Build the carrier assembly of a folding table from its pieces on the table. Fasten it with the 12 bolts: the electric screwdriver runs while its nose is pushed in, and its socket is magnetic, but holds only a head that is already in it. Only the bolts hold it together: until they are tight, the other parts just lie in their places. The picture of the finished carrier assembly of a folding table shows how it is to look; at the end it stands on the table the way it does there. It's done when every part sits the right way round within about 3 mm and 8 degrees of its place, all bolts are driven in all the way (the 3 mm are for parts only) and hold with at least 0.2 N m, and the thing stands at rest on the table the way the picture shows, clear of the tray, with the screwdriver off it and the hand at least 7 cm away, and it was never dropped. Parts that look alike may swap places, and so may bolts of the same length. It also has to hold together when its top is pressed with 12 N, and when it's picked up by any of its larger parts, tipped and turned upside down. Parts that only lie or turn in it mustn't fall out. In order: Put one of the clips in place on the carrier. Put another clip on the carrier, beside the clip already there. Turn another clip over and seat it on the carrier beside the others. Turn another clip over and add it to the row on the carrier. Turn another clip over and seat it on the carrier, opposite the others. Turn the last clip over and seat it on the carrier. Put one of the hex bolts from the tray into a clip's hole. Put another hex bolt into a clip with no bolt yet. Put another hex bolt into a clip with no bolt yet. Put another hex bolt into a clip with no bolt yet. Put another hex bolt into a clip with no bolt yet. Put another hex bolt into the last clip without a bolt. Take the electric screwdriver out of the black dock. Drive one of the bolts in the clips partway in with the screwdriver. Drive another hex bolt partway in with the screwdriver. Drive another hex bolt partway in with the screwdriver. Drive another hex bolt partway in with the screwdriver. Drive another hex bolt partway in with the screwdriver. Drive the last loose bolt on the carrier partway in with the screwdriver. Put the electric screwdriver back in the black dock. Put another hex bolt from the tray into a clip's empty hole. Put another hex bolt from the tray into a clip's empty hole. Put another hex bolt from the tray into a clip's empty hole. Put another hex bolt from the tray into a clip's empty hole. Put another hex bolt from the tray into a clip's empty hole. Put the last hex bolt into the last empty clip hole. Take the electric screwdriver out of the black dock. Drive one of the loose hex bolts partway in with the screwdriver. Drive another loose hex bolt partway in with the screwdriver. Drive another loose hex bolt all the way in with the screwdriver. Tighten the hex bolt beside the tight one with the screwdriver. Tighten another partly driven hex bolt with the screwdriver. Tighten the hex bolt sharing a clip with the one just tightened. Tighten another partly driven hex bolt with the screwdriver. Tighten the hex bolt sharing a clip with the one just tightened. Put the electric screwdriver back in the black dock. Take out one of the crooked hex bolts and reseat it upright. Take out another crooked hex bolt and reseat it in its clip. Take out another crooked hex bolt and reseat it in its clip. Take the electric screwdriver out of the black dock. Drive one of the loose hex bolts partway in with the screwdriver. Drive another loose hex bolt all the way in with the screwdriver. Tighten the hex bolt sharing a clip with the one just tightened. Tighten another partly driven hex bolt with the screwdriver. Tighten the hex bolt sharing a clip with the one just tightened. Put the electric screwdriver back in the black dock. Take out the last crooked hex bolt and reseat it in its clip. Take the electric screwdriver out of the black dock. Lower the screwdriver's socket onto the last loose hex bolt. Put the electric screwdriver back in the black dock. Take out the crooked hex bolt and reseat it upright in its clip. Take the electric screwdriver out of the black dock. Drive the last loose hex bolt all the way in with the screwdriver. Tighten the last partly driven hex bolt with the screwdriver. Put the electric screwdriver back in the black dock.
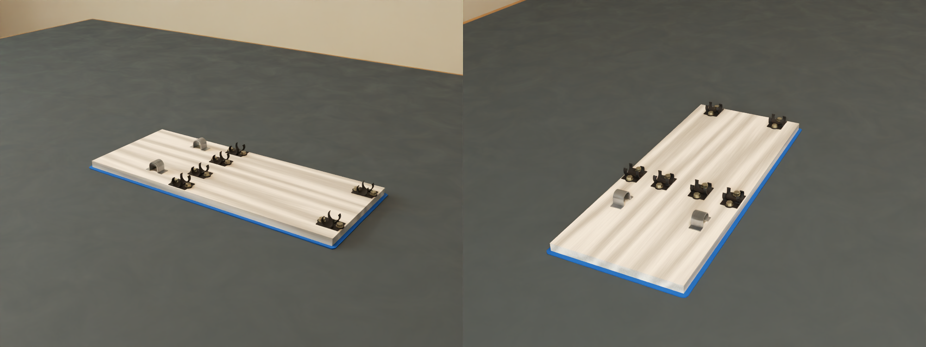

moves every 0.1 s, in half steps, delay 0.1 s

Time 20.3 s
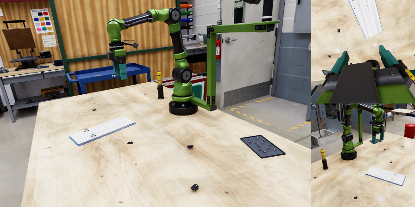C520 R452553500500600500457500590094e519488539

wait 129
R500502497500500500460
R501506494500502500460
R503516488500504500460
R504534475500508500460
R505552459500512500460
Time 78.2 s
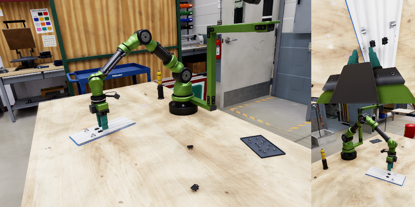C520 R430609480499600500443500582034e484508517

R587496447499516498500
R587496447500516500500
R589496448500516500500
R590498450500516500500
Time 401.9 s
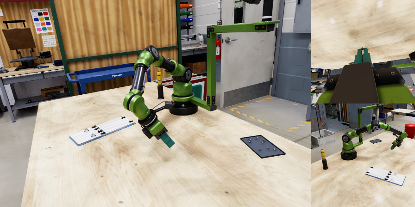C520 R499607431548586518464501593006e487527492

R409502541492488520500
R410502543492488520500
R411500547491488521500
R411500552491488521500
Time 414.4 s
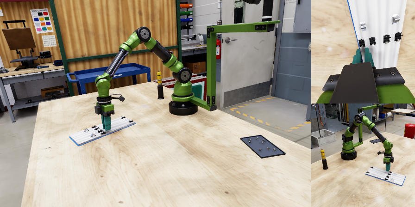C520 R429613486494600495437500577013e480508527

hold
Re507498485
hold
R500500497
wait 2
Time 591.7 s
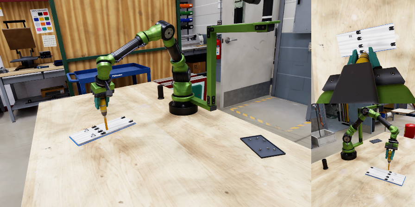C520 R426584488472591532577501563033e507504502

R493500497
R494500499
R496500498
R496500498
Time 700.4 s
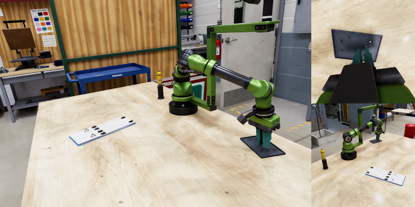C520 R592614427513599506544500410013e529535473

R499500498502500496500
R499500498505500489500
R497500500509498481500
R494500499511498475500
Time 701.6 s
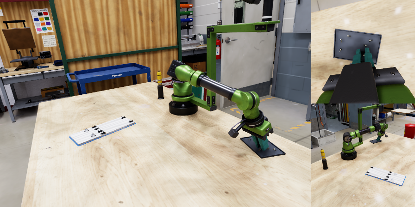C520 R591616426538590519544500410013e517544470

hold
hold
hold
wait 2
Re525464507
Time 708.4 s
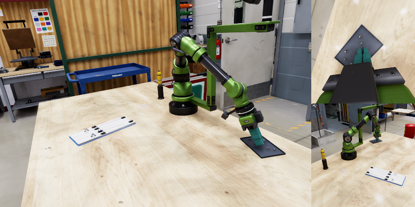C520 R589614430532591474438500422006e528512487

R493496507500562497500e531478522
R495500506500552500500e506494505
R496500505500548500500e503500500
R493500507500558500500e504504495
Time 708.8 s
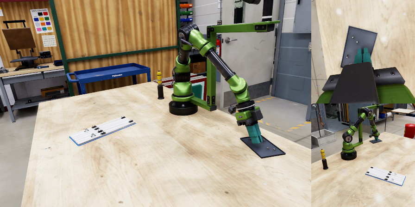C520 R588613431520591463412500453006e533509490

R490500510500572500500e505510489
R489498513500582500500e504520482
R489498515499588498500e504530472
R487500517497588500500e504540465
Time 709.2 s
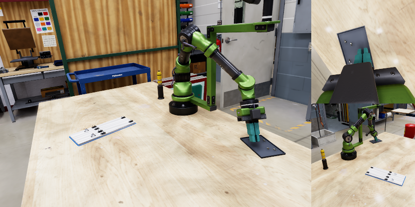C520 R586613434497591458400500509006e534513487

R487500519500588500500e503550460
R488500518500580500500e505550462
R490500517500566500500e504546468
R494502512501544502500e504536478
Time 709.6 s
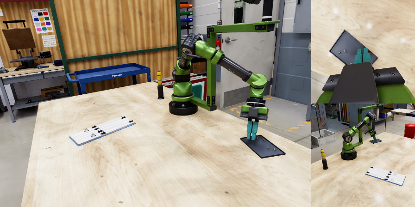C520 R584613438474591467421500562006e534523479

R495504506501526502500
R498506504e499514491
R500510503
R500512500500500500500e493516490
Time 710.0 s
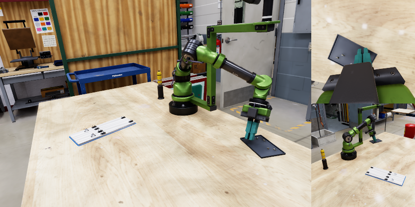C520 R583614439470591470429500570006e534527477

R500510500
R500508500e493516490
hold
R500504500
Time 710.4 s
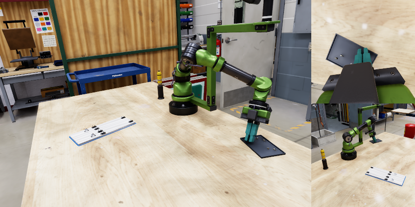C520 R583616439470591470429500571006e533530475

Re495506496
hold
hold
hold
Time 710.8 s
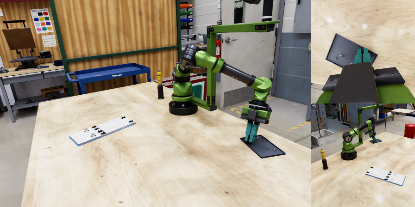C520 R583616439470591470429500570006e533531475

hold
hold
R500500500
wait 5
R500500500500500500508
hold
hold
hold
hold
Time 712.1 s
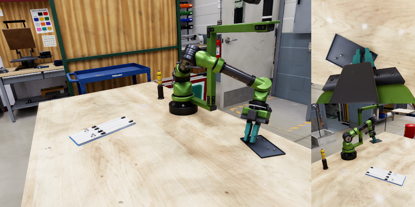C520 R583616439470591470429500570014e533531475

R500498500
R500494500
R500490500
R500488500
R500492500502500496500
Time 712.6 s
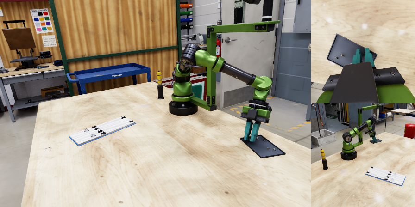C520 R583614439470591470429500570014e533529475

R500496500505500494500
R501500502512500489500
R504500505517500483500
R502498503522500479500
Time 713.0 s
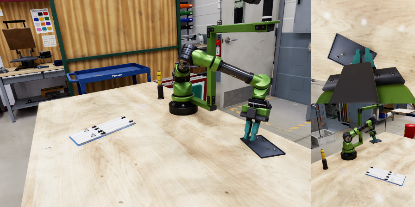C520 R583614439478595478429500571014e528530475

R504498502524500475500
R504500502526500474500
R502498503526500474500
R504498505526500474500
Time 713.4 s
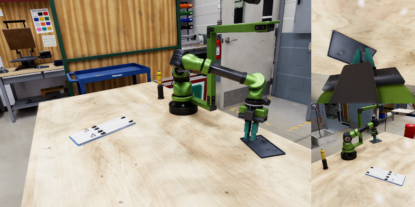C520 R584613440496600496429500570014e518535473

R504498505526500474500
R502498503527500476500
R501498502527500476500
R504500502526500474500
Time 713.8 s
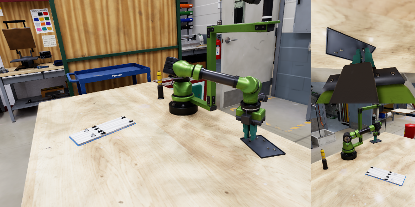C520 R585613441515598515429500570014e512542472

R502500503526502474500
R502498503526500474500
R501498502526500474500
R503498500526500474500
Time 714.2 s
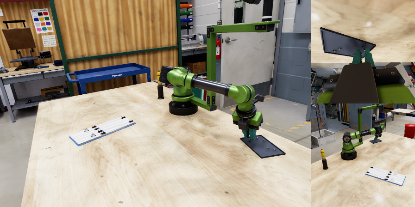C520 R585612441533589533429500571014e507551471

R501500502526500474500
R501500502524500475500
R501500502524500475500
R501498502527500476500
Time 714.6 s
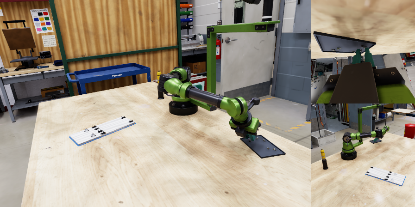C520 R586612441548573548429500571014e506559471

R501500502527500476500
R501500502526500474500
R501500502526500474500
R503500500524500475500
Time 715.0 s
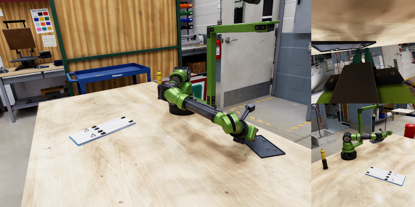C520 R586612442560552560429500571014e507568470

R503500500524500478500
R501500502519500482500
R500502500512500489500
R500504500505500494500
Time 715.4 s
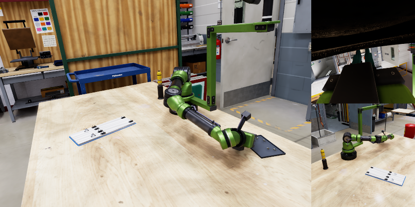C520 R586612442566535566429500571014e511574470

R500506500
R500508500
R500510500
R500508500
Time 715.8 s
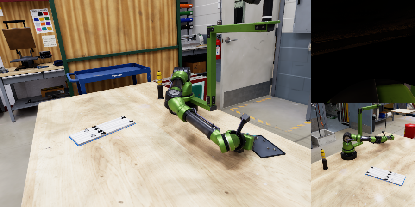C520 R586614442567534567429500571014e511576470

R500504500
hold
hold
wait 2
Re548394485
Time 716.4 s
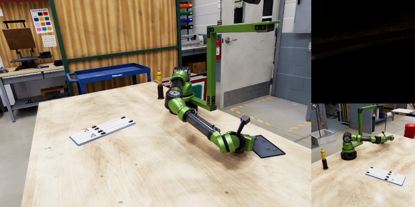C520 R586614442567534566429500571014e511576470

hold
hold
hold
hold
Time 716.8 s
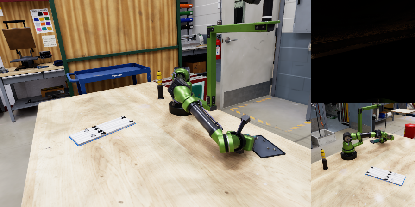C520 R586614442567534566429500571014e517563468

hold
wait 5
R500500500502500499486
hold
hold
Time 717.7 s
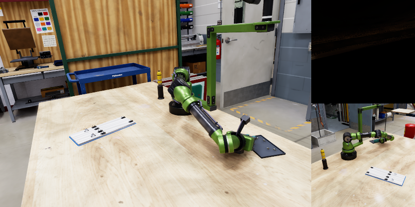C520 R586614442567533567429500571014e517563468

hold
hold
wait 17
R500494500
R500484500
